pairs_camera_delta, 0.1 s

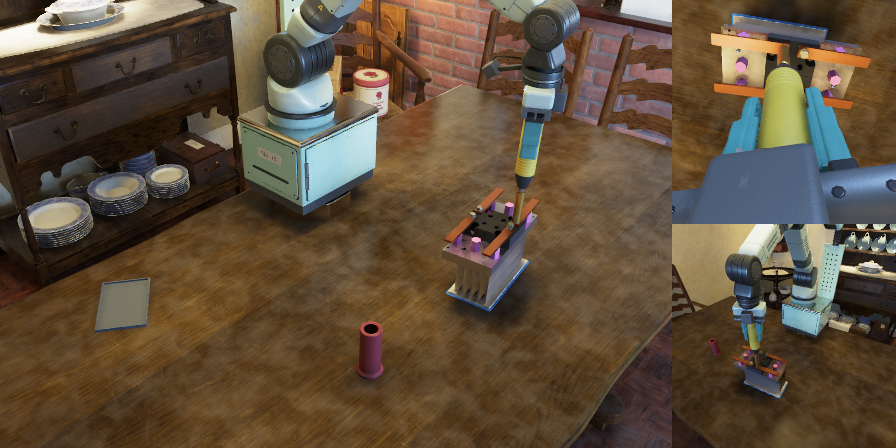R 350 -140 1222, 0 83 55, -28 53 -80, 36. Camera 877, 0 -84 -55

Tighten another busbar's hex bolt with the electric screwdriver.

position x=+0 y=+3 z=+2 rotation rx=-0.1 ry=+0.1 rz=-0.2 grip=-10
